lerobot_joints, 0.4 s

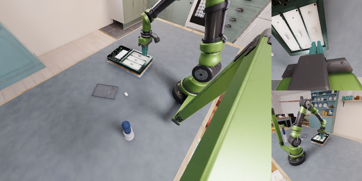R joints 8 22 1 110 -15 58 -29, 384 -48 93, -2 1 -100, 10 -99 -2, 6. Camera 27 448 533, 36 -41 -84, -75 -67 0
{"j1.pos": 8.5, "j2.pos": 21.5, "j3.pos": 1.2, "j4.pos": 109.7, "j5.pos": -15.3, "j6.pos": 58.1, "j7.pos": -28.7, "grip.pos": 7}

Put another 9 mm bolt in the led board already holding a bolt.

{"j1.pos": 10.1, "j2.pos": 22.8, "j3.pos": 1.9, "j4.pos": 110.9, "j5.pos": -13.8, "j6.pos": 56.0, "j7.pos": -32.5, "grip.pos": 0}
